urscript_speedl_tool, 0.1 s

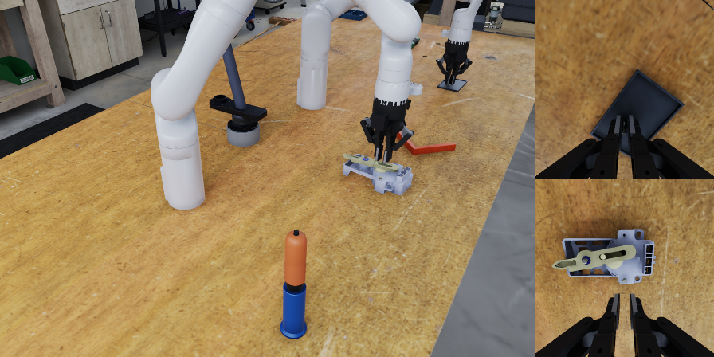R 274 576 969, 1 100 -1, 78 -1 -63, 13. L 676 663 1650, 0 100 0, 100 0 -2, 8. Camera 692, -1 56 83, 100 1 0

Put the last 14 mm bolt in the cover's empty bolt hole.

speedl(in_tool([0.000, 0.000, 0.000, 0.00, 0.00, 0.00]), a=5) # right
rq_move(215) # right
speedl(in_tool([0.001, -0.005, 0.004, 0.00, 0.00, 0.00]), a=5) # left
rq_move(254) # left
